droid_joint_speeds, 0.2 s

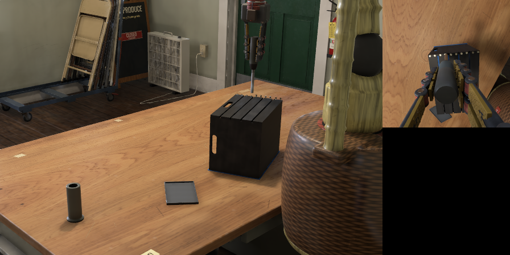R joints 24 15 27 84 0 55 -134, 581 -245 356, -1 0 -100, -94 -34 1, 30. Torso joints 311. Base. Camera -644 1264 778, 67 -66 -34, -70 -72 1

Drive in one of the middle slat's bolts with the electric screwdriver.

[0.07, -0.09, 0.03, 0.10, 0.00, -0.03, -0.07, 0.88, 0.000, 0.000, 0.000, 0.00]
